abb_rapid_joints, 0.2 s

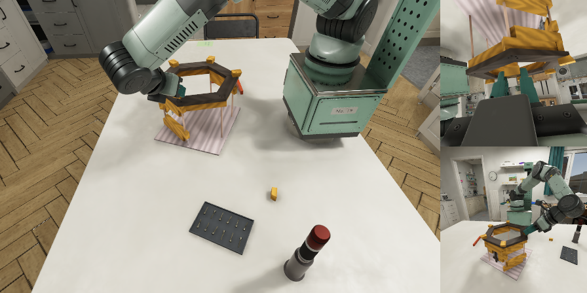R joints -37 59 -21 71 -16 88 -42, 482 78 233, -28 -69 -66, 92 -38 1, 23. Camera 395 648 584, -4 -70 -72, -100 7 -1
MoveAbsJ [-37.2,58.7,-21.3,70.8,-16.1,88.1,-41.8], vmax, fine, tool0;
g_MoveTo 23.4;

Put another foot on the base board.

MoveAbsJ [-37.1,60.3,-21.2,70.2,-16.1,87.9,-41.2], vmax, fine, tool0;
g_MoveTo 0.4;
